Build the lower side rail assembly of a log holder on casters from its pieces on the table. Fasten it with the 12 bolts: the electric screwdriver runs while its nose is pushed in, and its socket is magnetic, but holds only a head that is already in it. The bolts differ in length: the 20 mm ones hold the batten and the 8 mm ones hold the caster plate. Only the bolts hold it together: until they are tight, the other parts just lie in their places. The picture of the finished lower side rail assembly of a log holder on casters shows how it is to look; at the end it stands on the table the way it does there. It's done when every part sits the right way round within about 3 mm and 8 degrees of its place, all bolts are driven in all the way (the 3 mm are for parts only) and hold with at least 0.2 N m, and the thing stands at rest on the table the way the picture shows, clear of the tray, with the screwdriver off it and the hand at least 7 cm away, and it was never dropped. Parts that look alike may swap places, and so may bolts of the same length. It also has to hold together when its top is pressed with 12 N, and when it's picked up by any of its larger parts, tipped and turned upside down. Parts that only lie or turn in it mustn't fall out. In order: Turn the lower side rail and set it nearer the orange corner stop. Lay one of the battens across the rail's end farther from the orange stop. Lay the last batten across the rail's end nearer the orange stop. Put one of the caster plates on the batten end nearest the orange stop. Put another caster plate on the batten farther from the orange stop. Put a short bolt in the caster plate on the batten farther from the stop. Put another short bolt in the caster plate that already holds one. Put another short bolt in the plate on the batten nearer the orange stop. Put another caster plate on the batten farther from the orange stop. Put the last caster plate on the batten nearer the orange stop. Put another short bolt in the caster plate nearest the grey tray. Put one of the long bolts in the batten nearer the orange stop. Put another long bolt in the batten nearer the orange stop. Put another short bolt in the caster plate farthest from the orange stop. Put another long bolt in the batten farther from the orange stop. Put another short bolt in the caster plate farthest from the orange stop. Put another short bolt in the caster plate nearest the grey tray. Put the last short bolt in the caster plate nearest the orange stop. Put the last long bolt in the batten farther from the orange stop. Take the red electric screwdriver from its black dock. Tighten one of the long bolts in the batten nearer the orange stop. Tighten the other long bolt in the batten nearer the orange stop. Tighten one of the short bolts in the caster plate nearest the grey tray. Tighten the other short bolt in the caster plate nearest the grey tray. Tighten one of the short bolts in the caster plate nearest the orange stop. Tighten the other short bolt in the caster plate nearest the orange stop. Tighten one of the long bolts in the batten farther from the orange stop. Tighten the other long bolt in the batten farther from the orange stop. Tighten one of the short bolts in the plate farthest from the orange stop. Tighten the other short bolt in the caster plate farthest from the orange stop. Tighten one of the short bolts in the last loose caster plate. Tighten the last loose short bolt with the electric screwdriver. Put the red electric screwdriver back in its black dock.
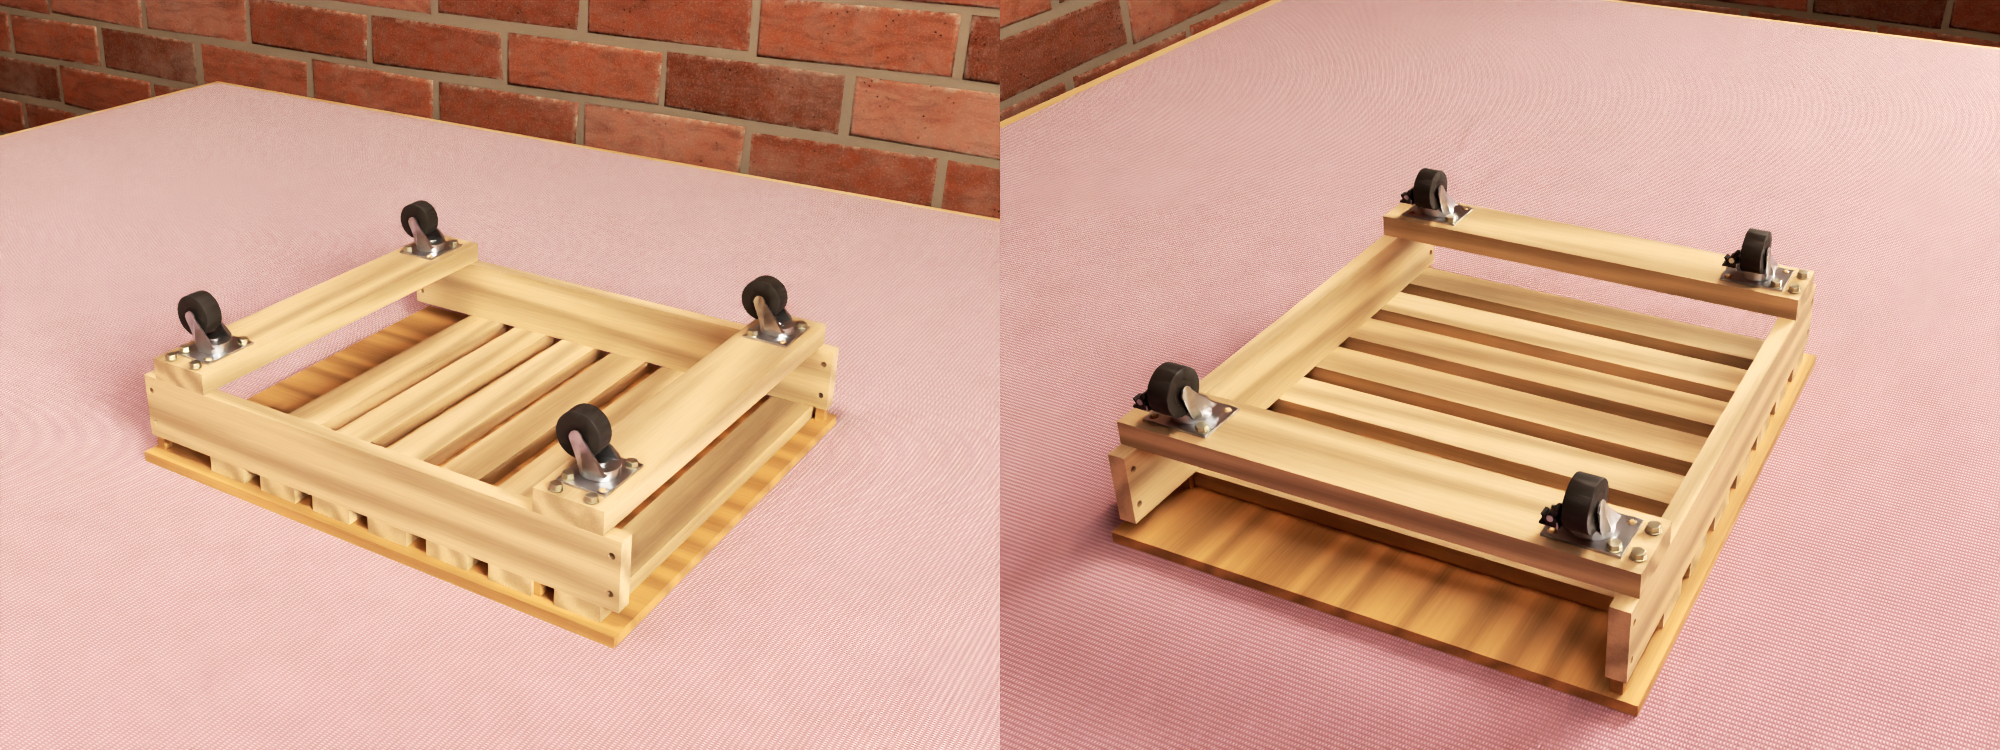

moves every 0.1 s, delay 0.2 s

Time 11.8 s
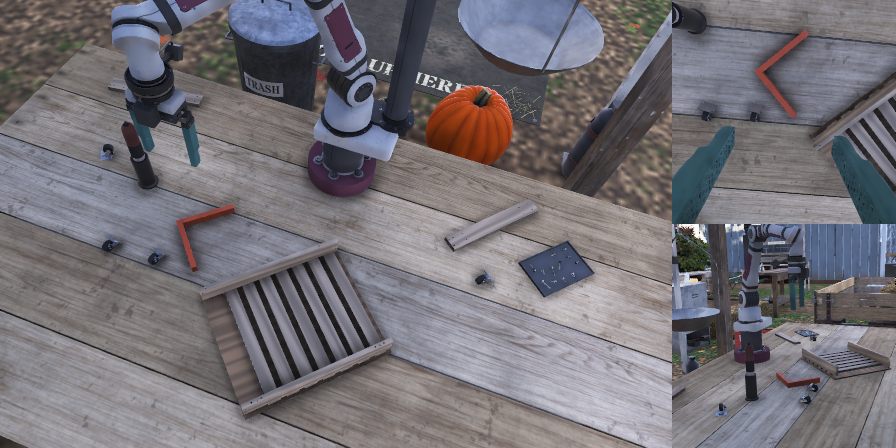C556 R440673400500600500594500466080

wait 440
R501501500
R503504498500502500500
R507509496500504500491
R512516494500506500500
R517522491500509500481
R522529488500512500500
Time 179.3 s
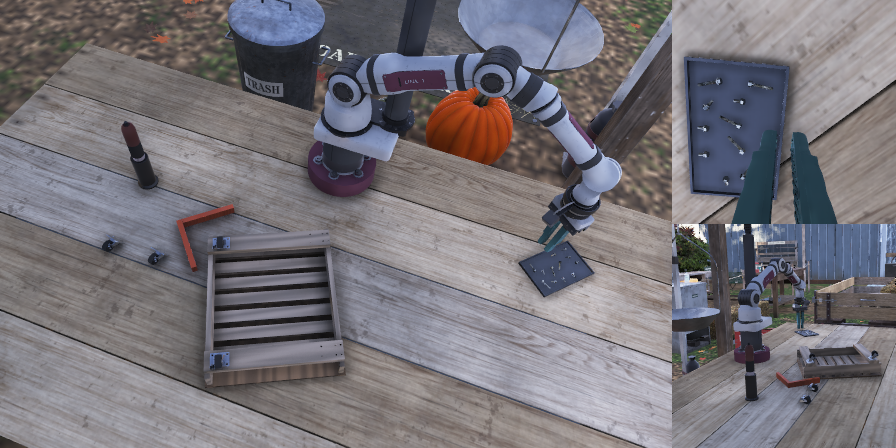C556 R636735400499600500457500590011

hold
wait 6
R500501500
R500504500
R500509500
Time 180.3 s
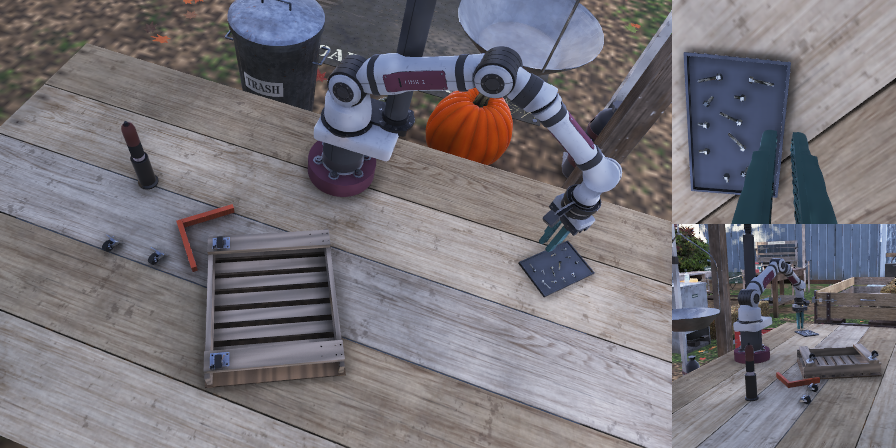C556 R637735400500600500457500590011

R500514500
R500516499
R500513499
R500510500
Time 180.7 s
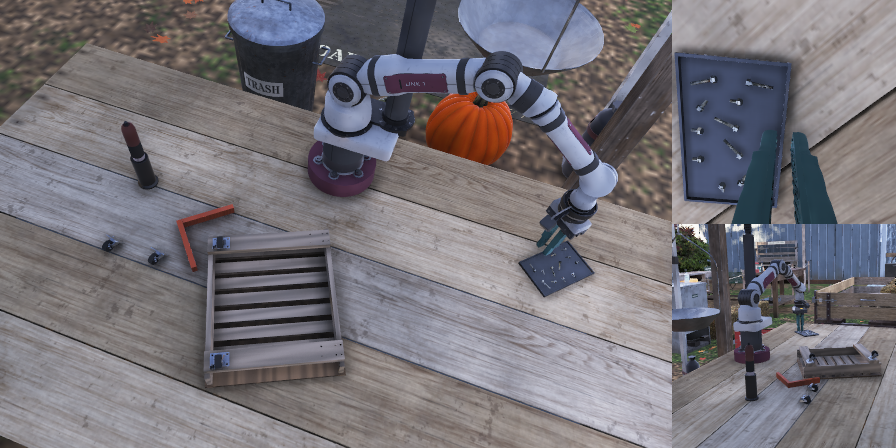C556 R637740400499600500457500590011

R500506500
R500503500
hold
hold
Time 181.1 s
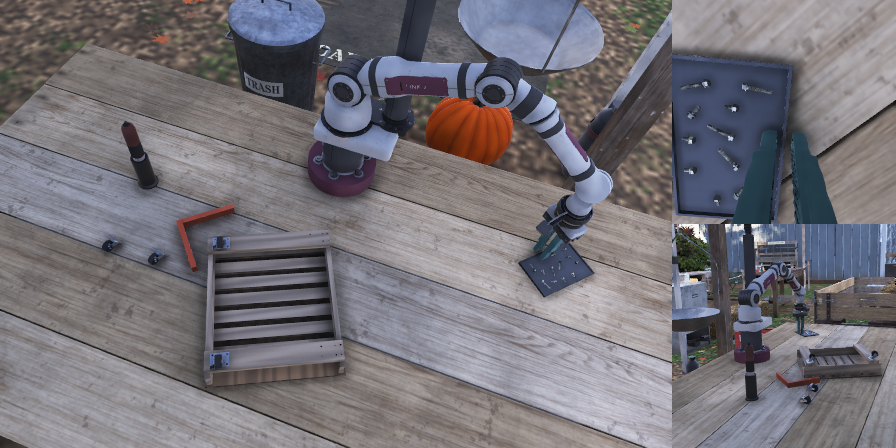C556 R637744400500600500457500590011

R500500500500500500489
hold
hold
hold
R500500500
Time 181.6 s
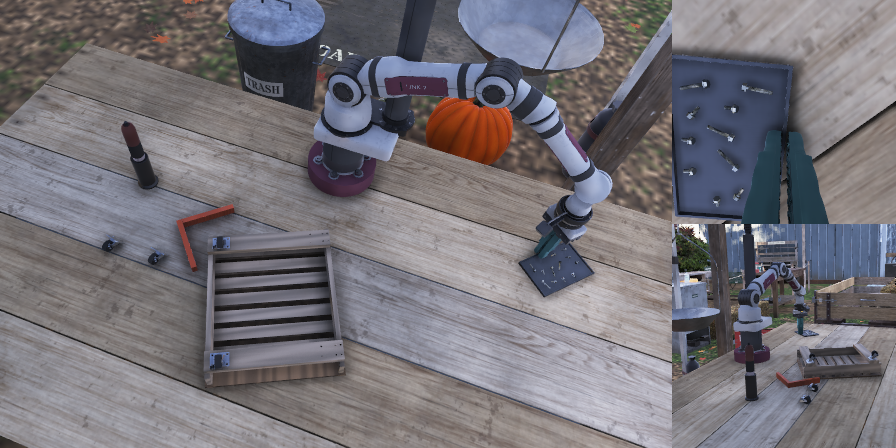C556 R637744400500600500457500590003

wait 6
R499500501
R497500504
R494500507
R491500511
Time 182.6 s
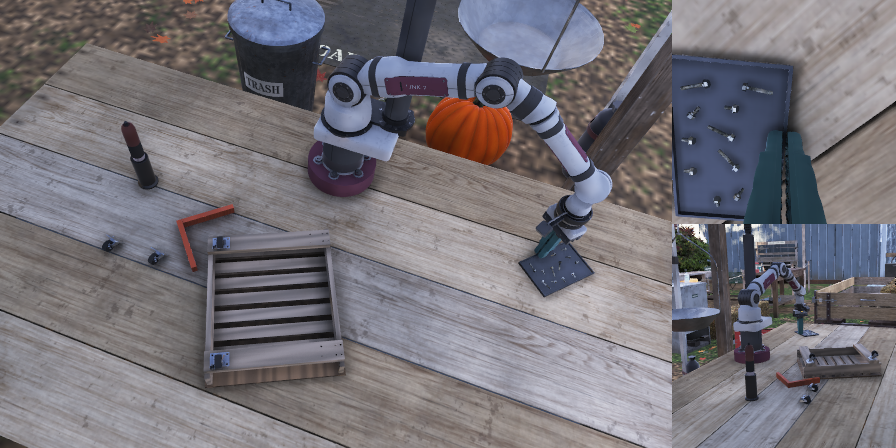C556 R637744400500600500457500590003

R489501515
R487501517
R487501518
R487501517
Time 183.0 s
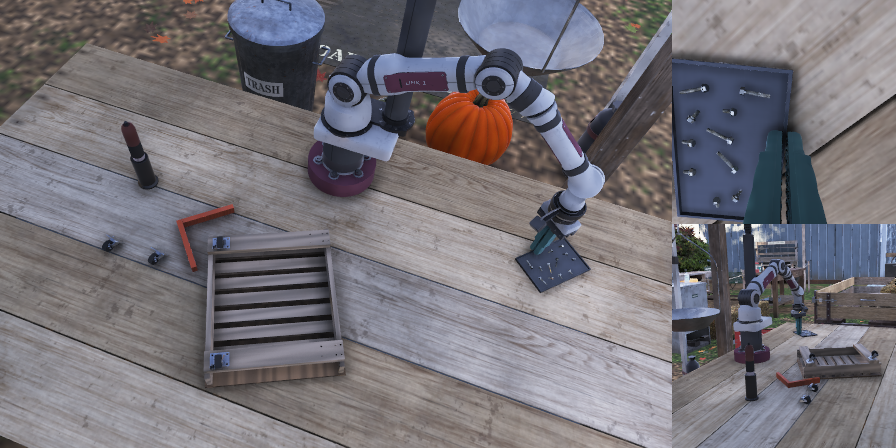C556 R634744402501600499458502591003

R489501515
R491502513
R493502510
R494501507
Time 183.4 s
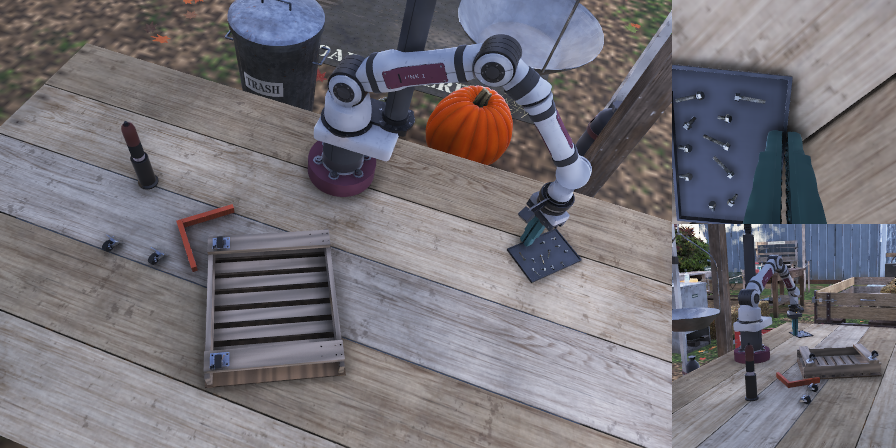C556 R630744408501600499458501591003

hold
hold
hold
hold
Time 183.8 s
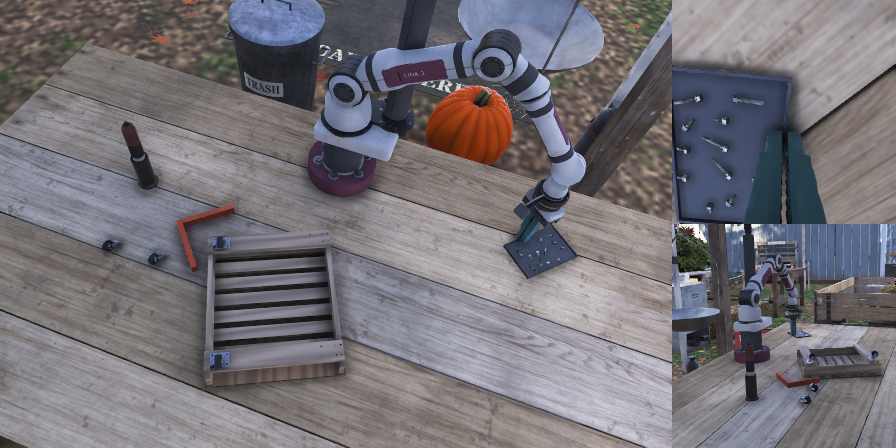C556 R628744410501600499457501590003

R498501502501500501514
R498501502501500501508
hold
R499501502
hold
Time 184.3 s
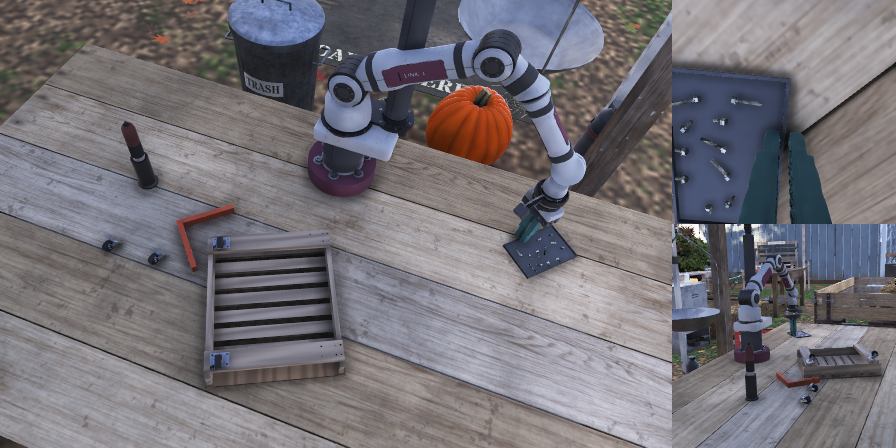C556 R628744410500600500457500590011

hold
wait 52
R500499500
R500497500
R501494500500501500500
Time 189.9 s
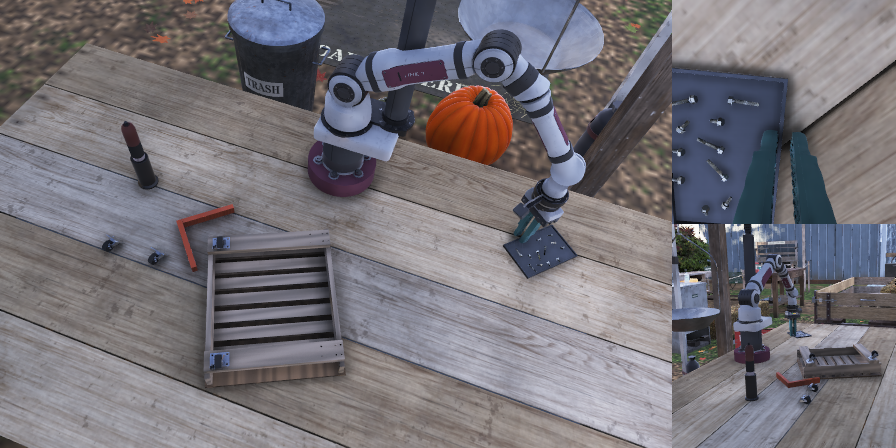C556 R627744411500600500457500590011

R503491498500504499500
R504488496500509499500
R506487494501515499500
R510487493501521499500
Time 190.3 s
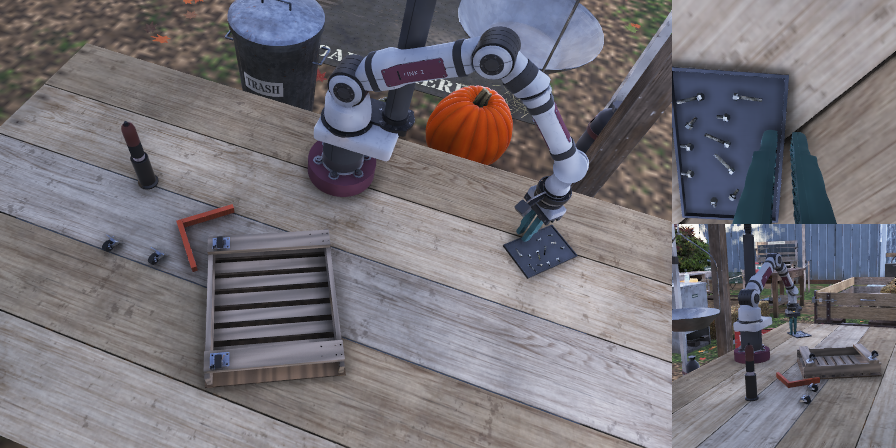C556 R628741410501600500461500592011

R512488491502527499500
R513490490502530499500
R514492489502532499500
R514494489502532499500
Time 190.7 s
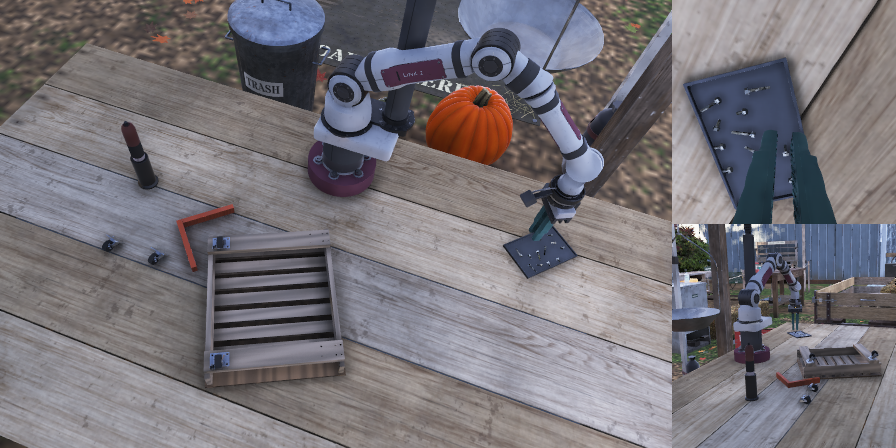C556 R633736407502600502495498600011

R515497489503532498500
R516499488503532498500
R515501488503532499500
R513502489503530499500
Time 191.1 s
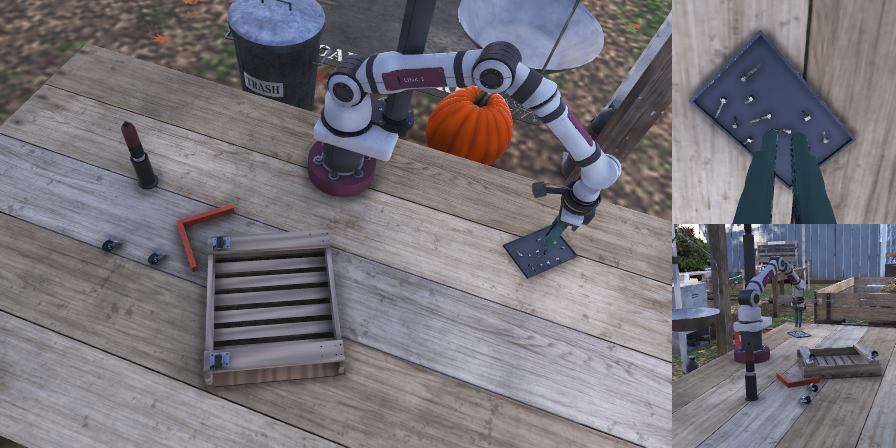C556 R639733402505600505543493590011

R511503491502525499500
R509504493502519499500
R506503494501513499500
R503502496500508499500
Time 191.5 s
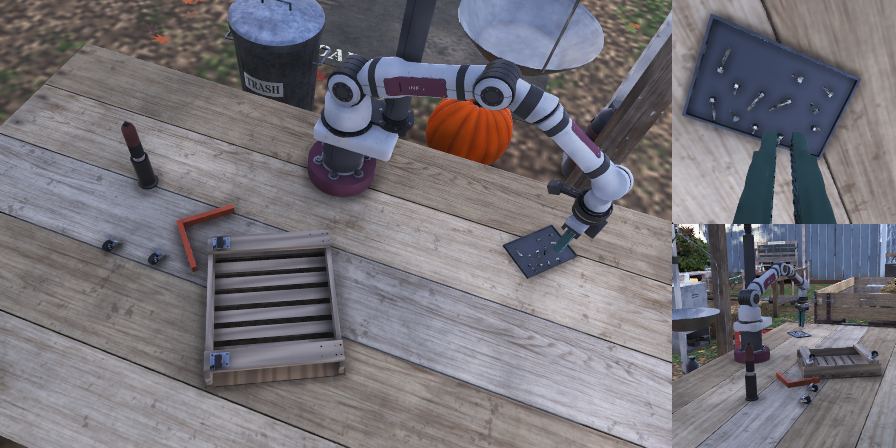C556 R645734398508600506576490564011

R502501498
hold
hold
hold
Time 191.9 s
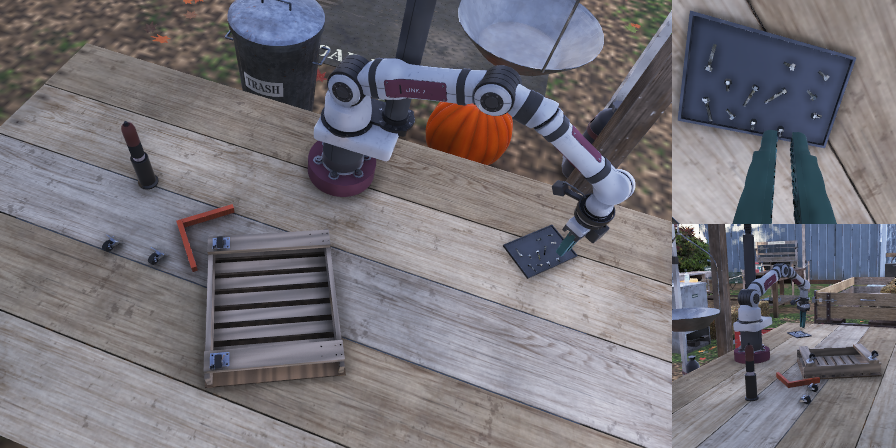C556 R646735397509599506582489556011

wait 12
R499503500
R499507500
R500512501501501500500
R500516501
R500515500500501500500
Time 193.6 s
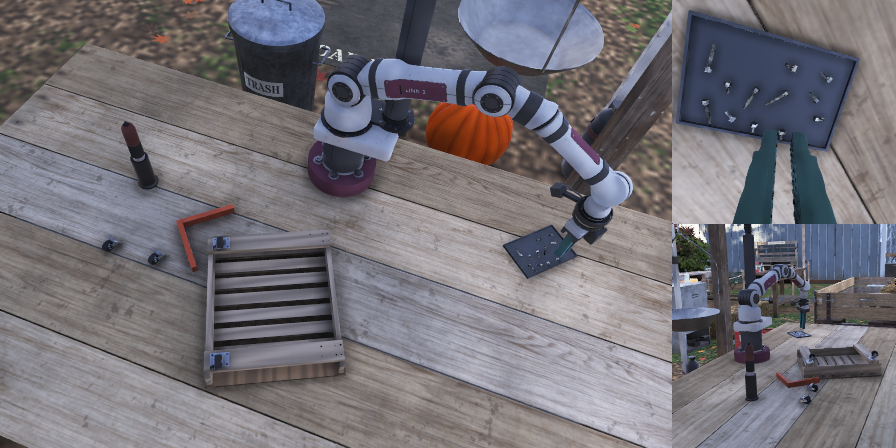C556 R646737397509599506582489556011

R500512500
R500508501
R500505501
hold
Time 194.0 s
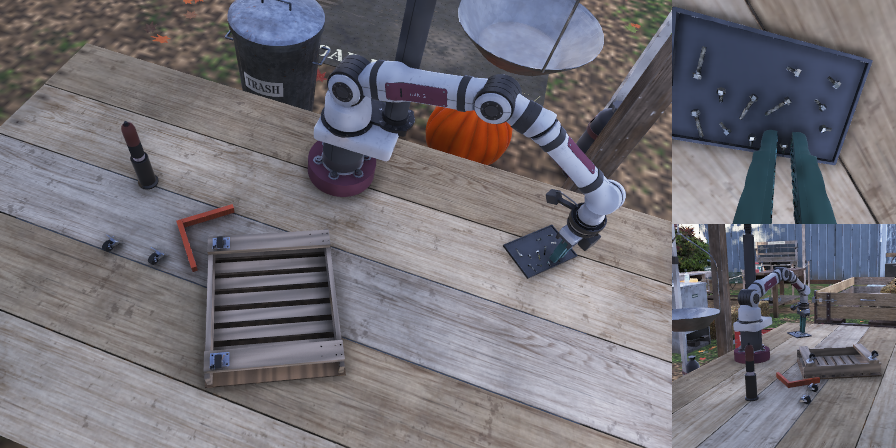C556 R646743397509599507583489555011

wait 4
R500500500500500500489
hold
hold
hold
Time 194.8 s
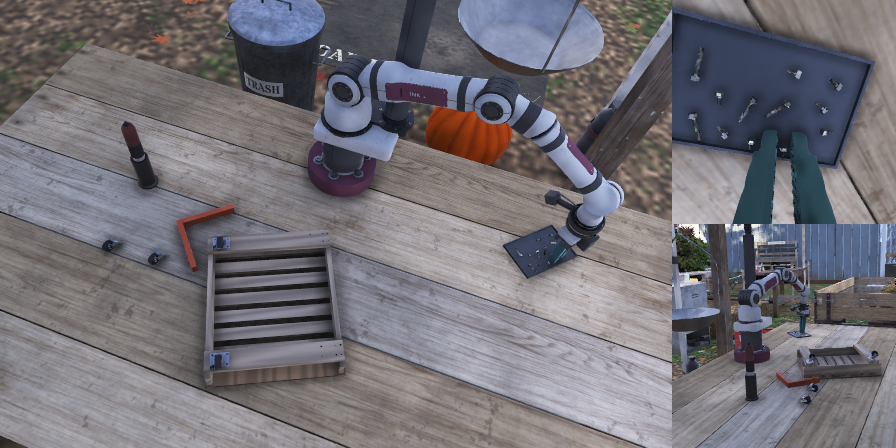C556 R646744397509599507583489555011

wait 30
R500499500
R500497500
R500494500
R500492500
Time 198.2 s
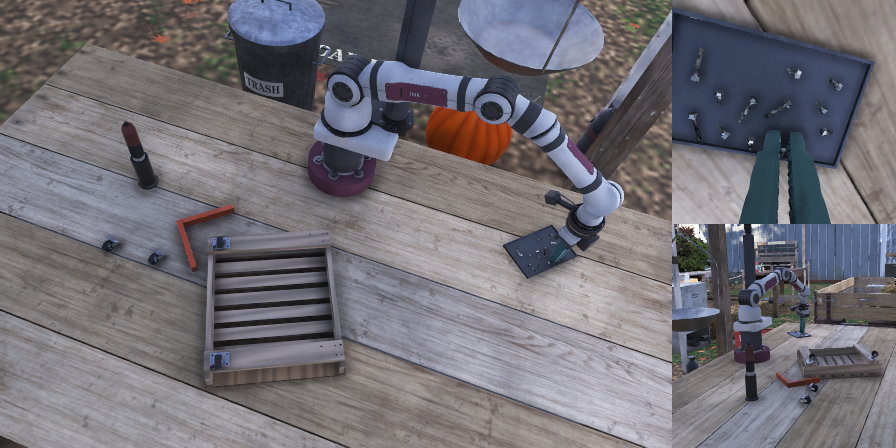C556 R646744397509599507583489555006

R500492500
R499492500
R496493499502501500500
R490495496504503501500
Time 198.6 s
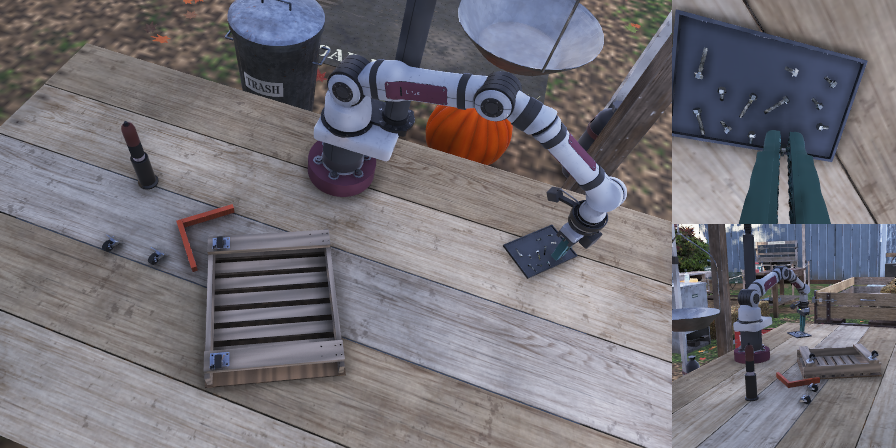C556 R646741397509599507583489555006

R482496493507505501500
R473496491510508501500
R464496488512511502500
R457495485515513502500
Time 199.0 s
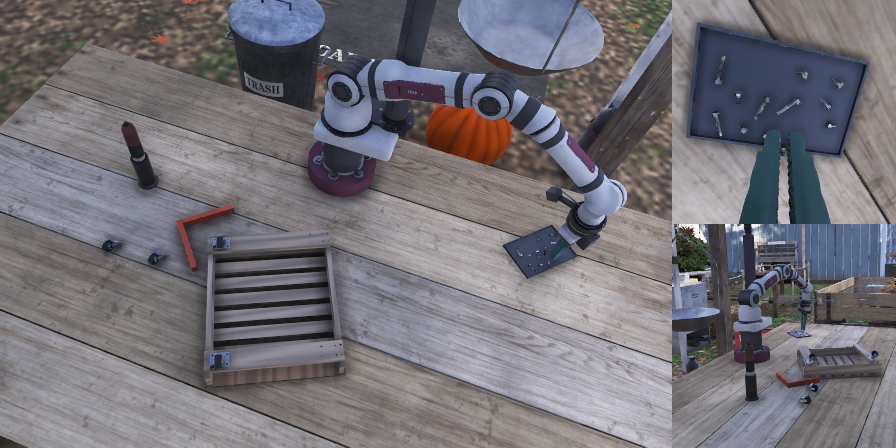C556 R642738395509599512585486551006

R454494484517515501500
R454493485517516501500
R453493485516516500500
R453494485515516499500
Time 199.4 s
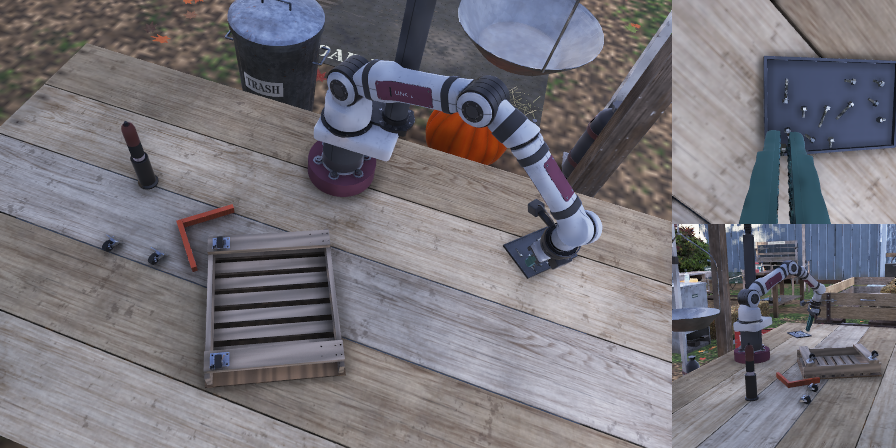C556 R624736389512594531593479530006

R452495485514516499500
R451496484514516498500
R451495484513517497500
R452494486512517497500
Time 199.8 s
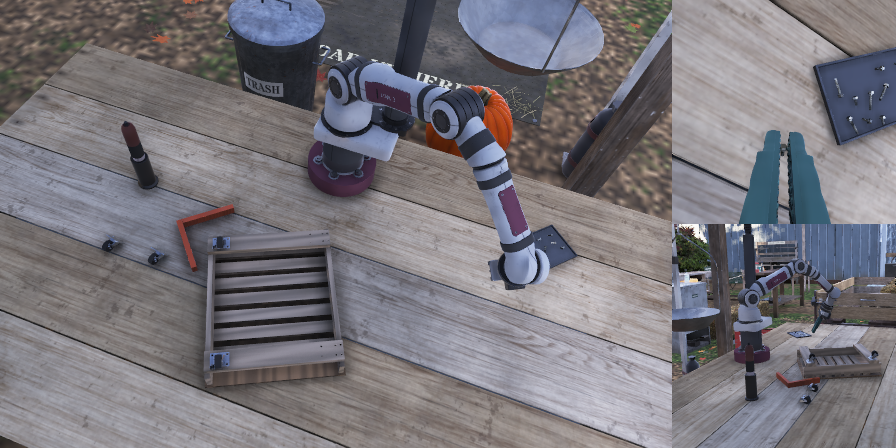C556 R604733381523585547597474500006

R452494486512518497500
R452494486511518496500
R452494486510519496500
R452495484509519496500
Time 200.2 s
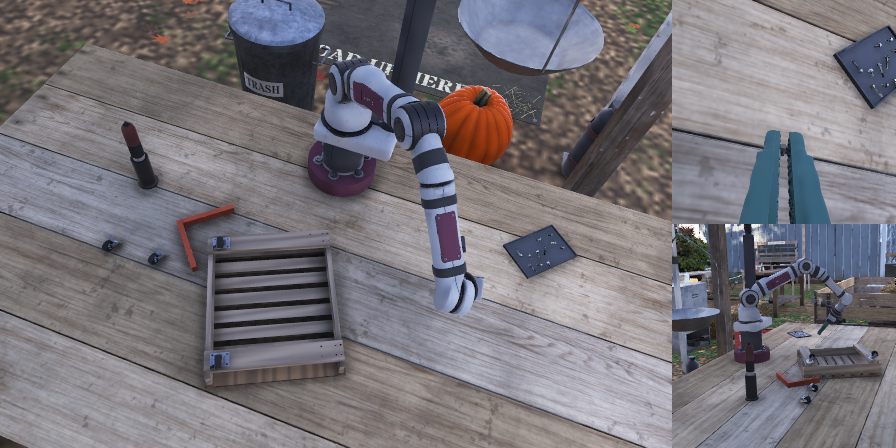C556 R583731373541574553591471470006

R452495484509519495500
R452494485508520495500
R451494484507521495500
R450494483507521495500
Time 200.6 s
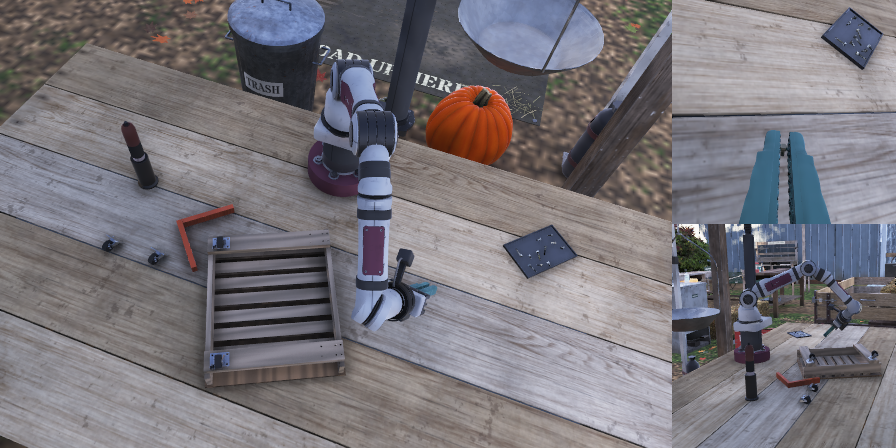C556 R563728366561563548576472441006

R450493484506521495500
R450492484506521495500
R449493485506522494500
R450495485505522494500
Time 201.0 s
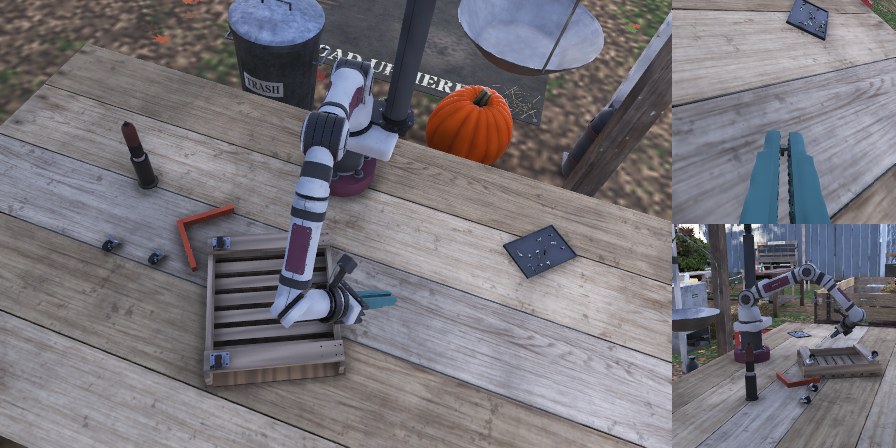C556 R541725358579553531551474418006

R449496485505523494500
R448496486505523495500
R446496486504523495500
R445496486504522494500
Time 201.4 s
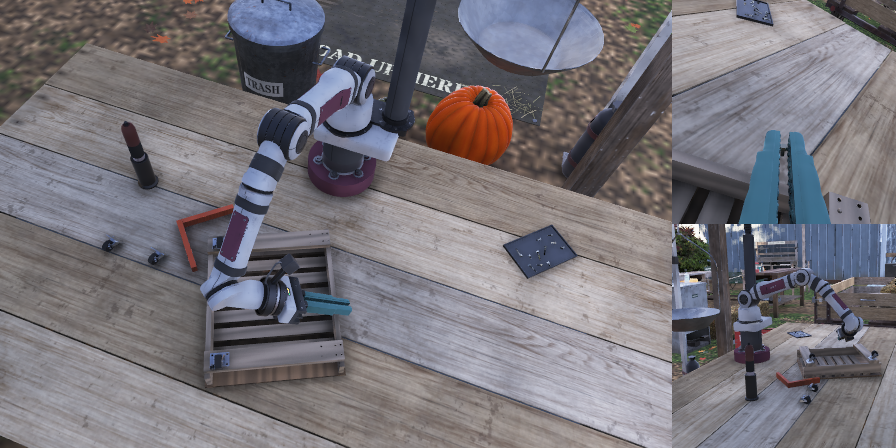C556 R519722351590544507518478404006

R446496486504522494500
R448496486503523494500
R449496486503522494500
R451496486503521494500
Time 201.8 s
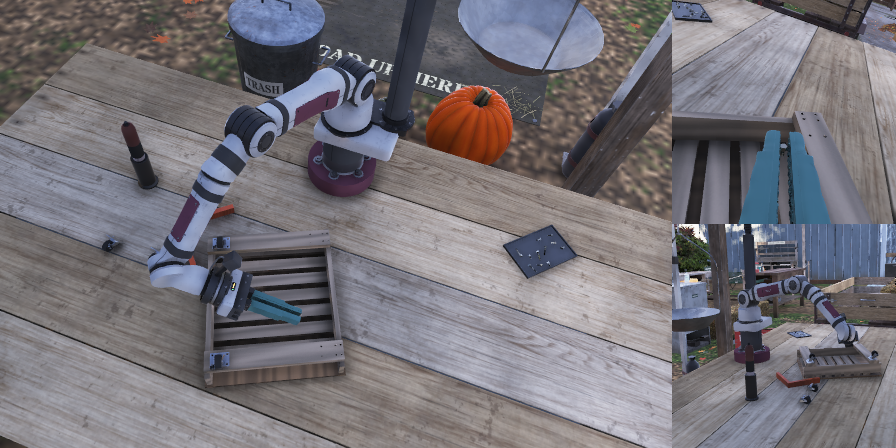C556 R496720344591536480485485402006

R453497486502520495500
R456499486502519496500
R461501487502518496500
R467503487501516497500
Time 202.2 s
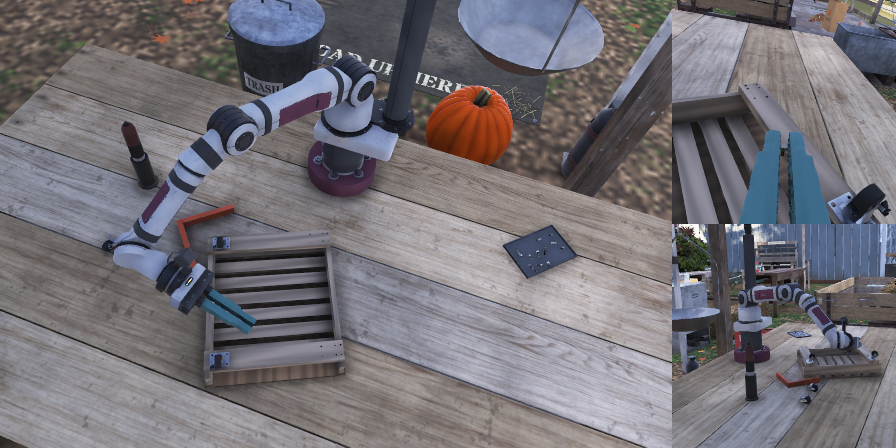C556 R475718338584530455455492411006

R475505488501513498500
R484507489501509498500
R492509491501506499500
R498509492500504500500
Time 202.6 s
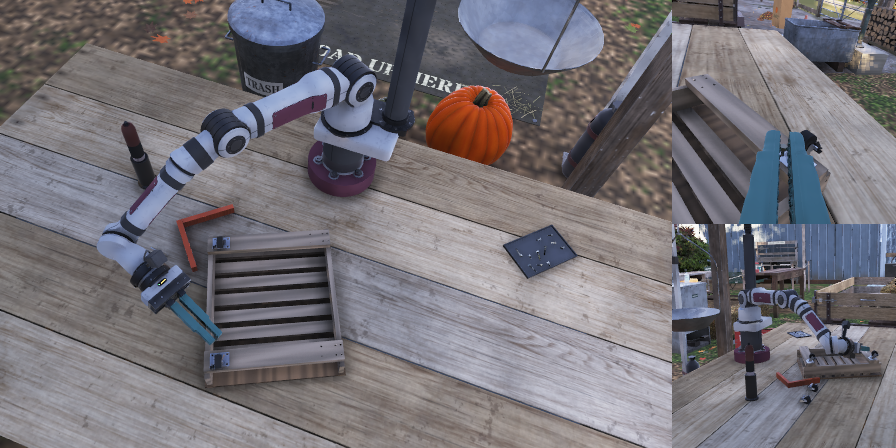C556 R461719332574527438436496423006

R502508494500502500500
R502505497
R501502498
hold
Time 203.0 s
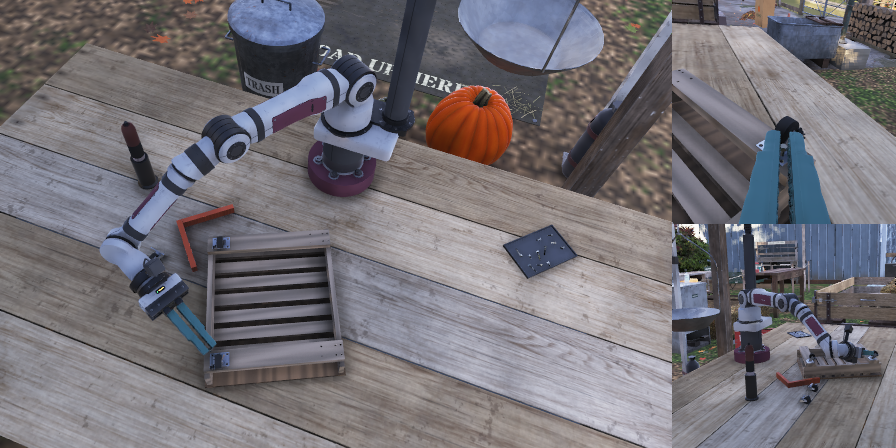C556 R459722329570526434432498427006

hold
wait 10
R500501500
R500503500
R500504500
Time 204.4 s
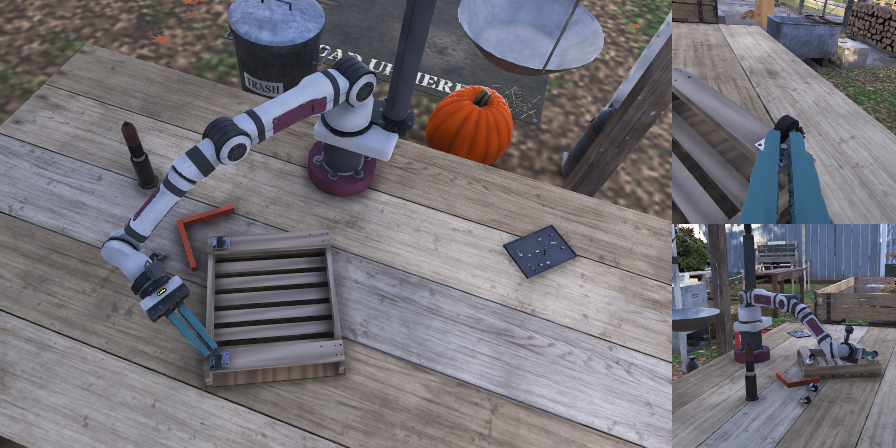C556 R459723328570527434432498427006

R501504500
R501504500
R501503499
R500503499
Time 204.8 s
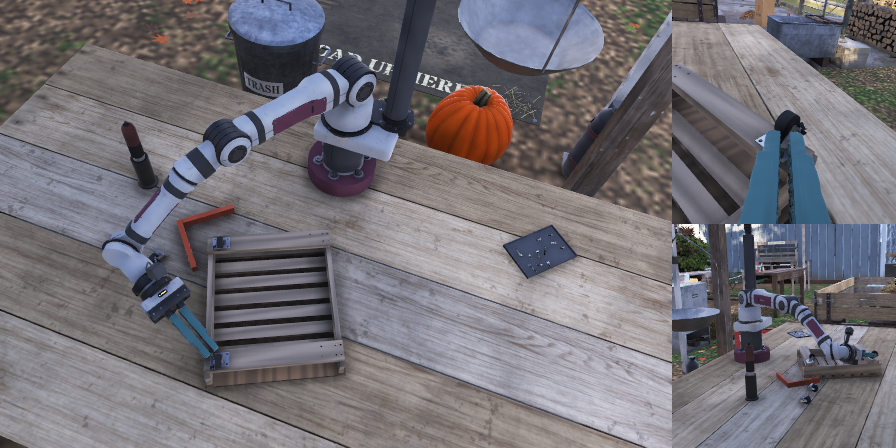C556 R460724328570527434432498427006

hold
R499502500
hold
hold
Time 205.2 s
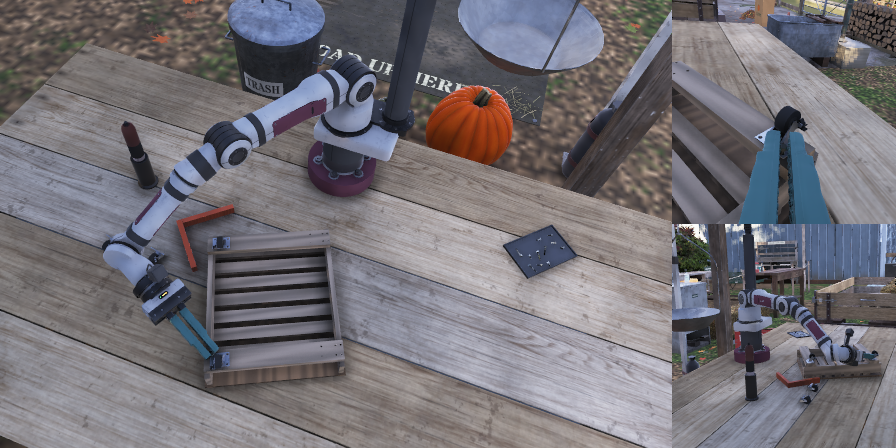C556 R460726328570527434432498427006

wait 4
R500500500500500500504
R501501500
R501502500
R500502500
R500503500
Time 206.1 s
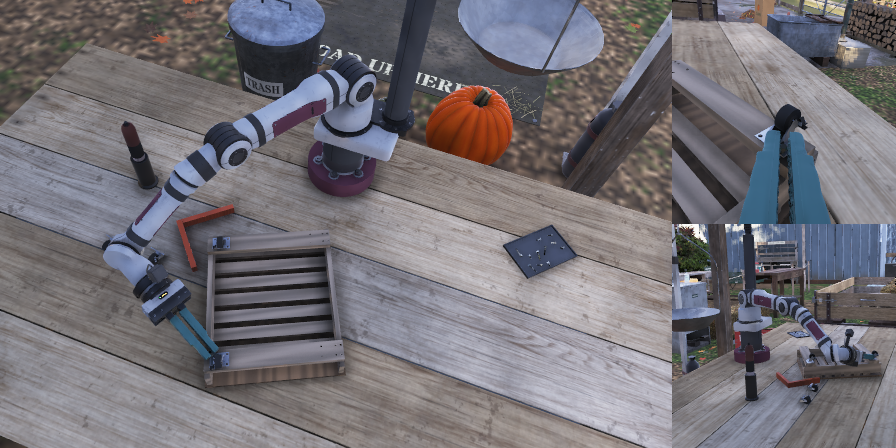C556 R460726328570527434432498427006

hold
R500503500501500500514
R500503500501500500504
R500501500500500501494
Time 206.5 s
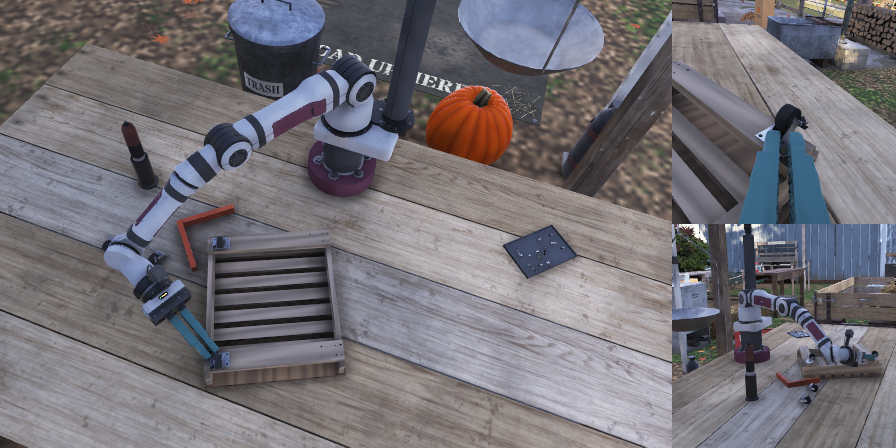C556 R459726328570526434432498427006

hold
hold
R501501499500500500496
hold
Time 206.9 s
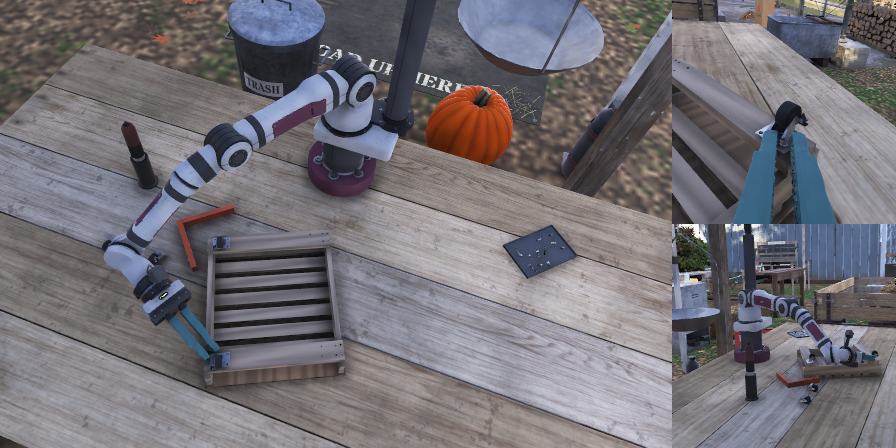C556 R459727328570526434432498427013

hold
hold
hold
hold
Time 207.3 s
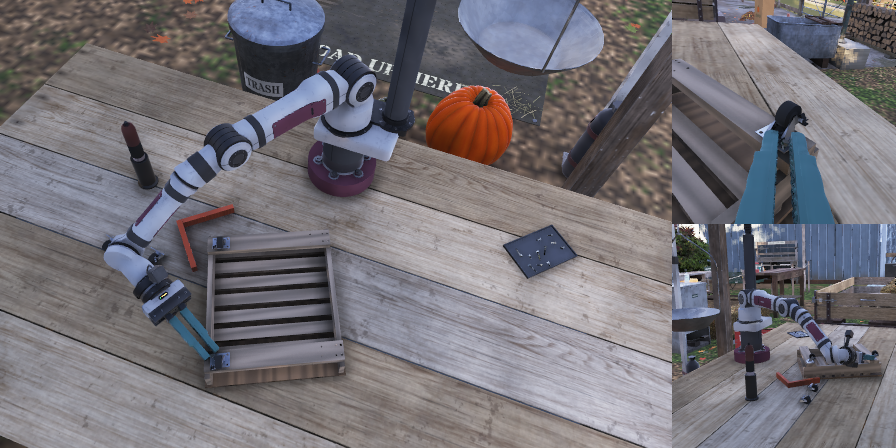C556 R459727328570526433432498427009

hold
hold
hold
hold
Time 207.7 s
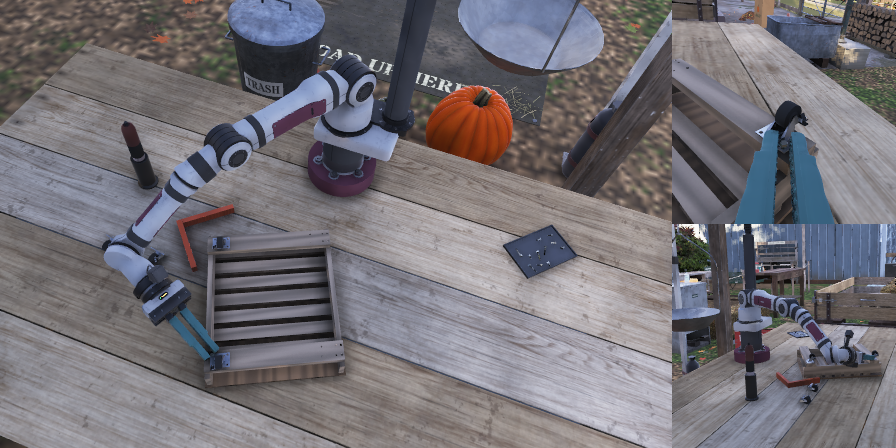C556 R459727328570526433432498427009

hold
hold
hold
hold
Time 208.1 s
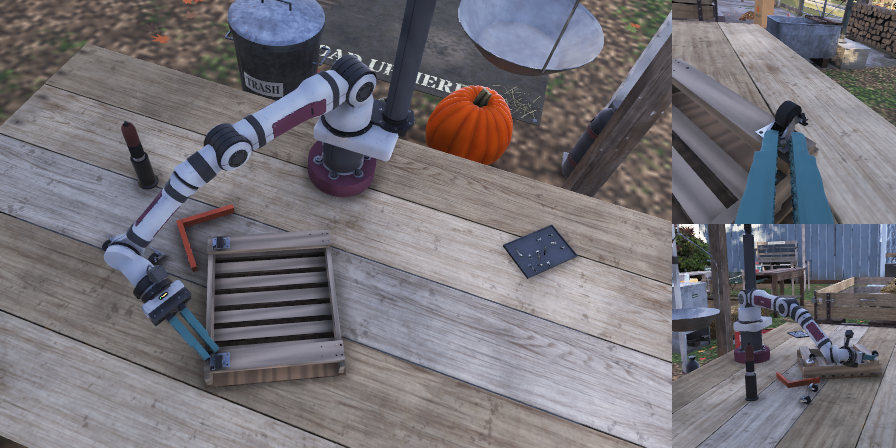C556 R459727328570526433432498427009

hold
hold
hold
hold
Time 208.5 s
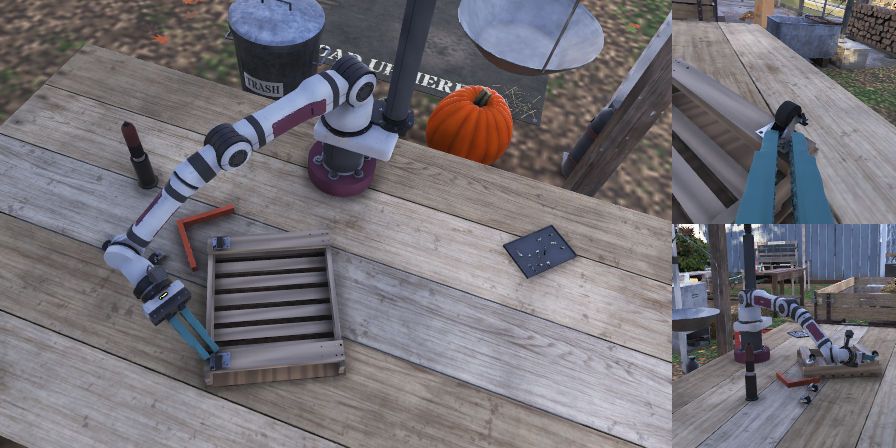C556 R459727328570526433432498427009

hold
hold
hold
hold
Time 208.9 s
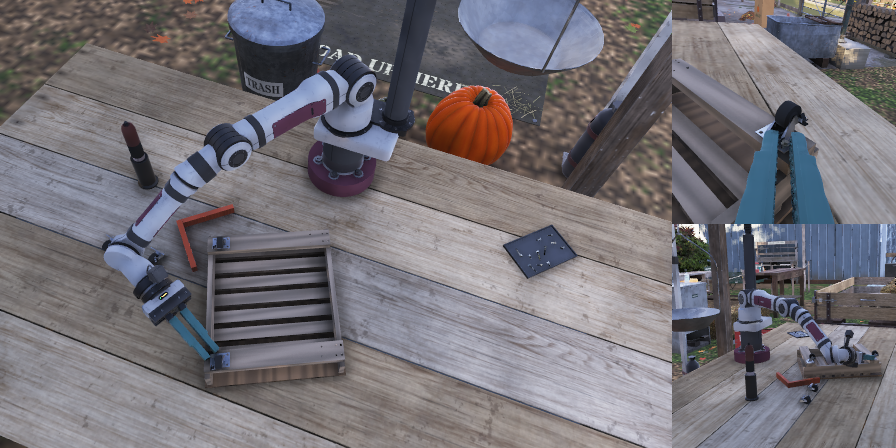C556 R459727328570526433432498427009

hold
hold
hold
hold
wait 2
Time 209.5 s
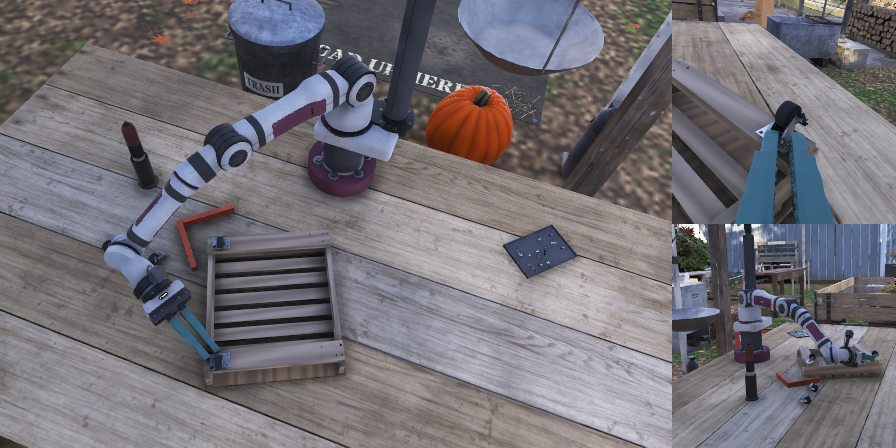C556 R459727328570526433432498427009

hold
hold
hold
hold
hold
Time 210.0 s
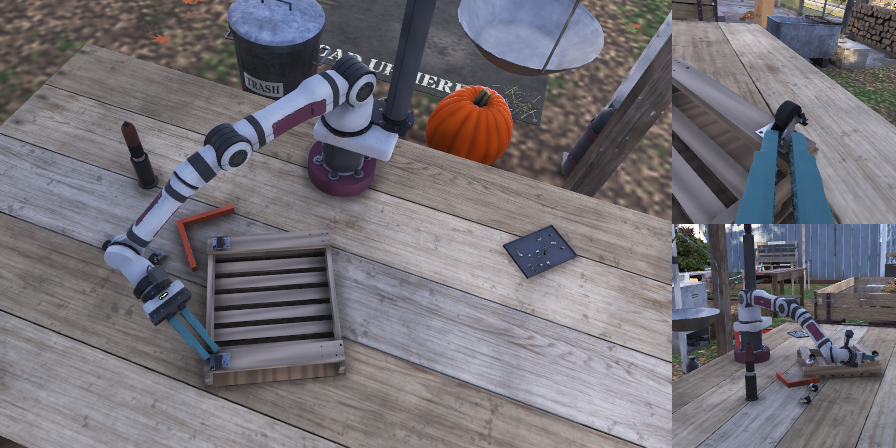C556 R459727328570526433432498427009

hold
hold
hold
hold
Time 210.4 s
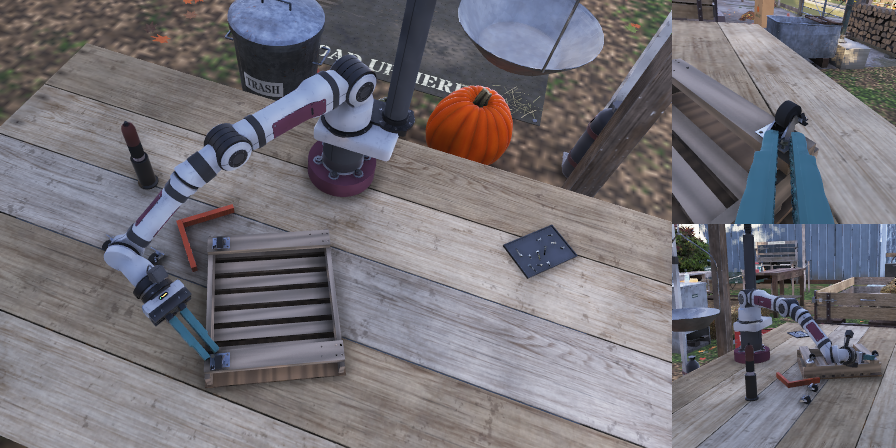C556 R459727328570526433432498427009

hold
hold
hold
hold
hold
